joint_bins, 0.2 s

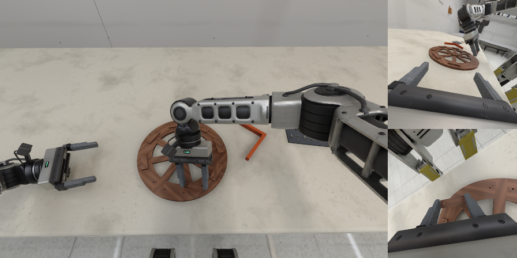R joints 67 6 -101 76 104 -91 -95, 289 0 59, -61 -10 -79, 18 95 -26, 57. L joints 13 63 -53 66 -9 76 -134, 355 309 65, 27 -96 -11, -96 -27 0, 109. Torso joints 442. Base. Head 0 53. Camera 114 0 546, 60 0 -80, 0 -100 0

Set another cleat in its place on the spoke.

125 123 127 126 121 130 87 109 128 128 128 127 128 128 128 252 128 128 128 128 128 128
